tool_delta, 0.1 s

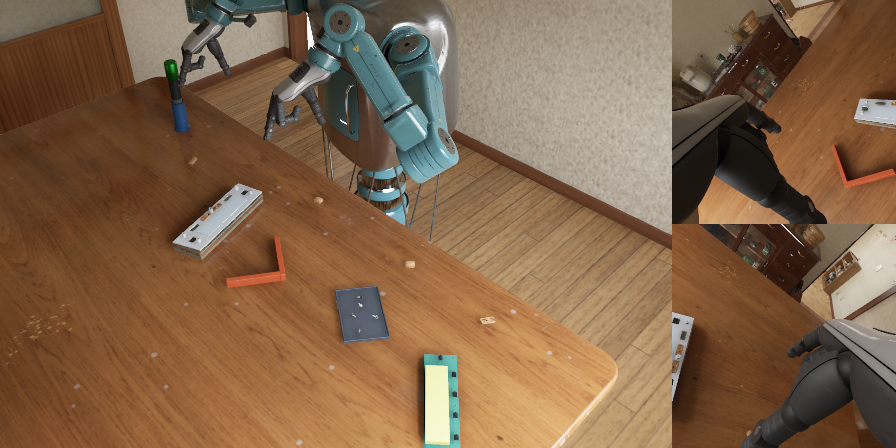R -323 733 1422, 0 100 0, -88 0 -47, 72, tips 15 -12 123, 15 105 124, 6 44 74. L -89 679 1106, 0 100 0, 88 0 47, 72, tips 15 12 123, 16 -105 124, 6 -44 74. Base. Camera 1044, -1 64 77, 100 1 0

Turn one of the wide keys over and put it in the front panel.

R498500503500500501499t500500500i500500501m500500501 L500500500500500500499t500497501i499502501m500500500
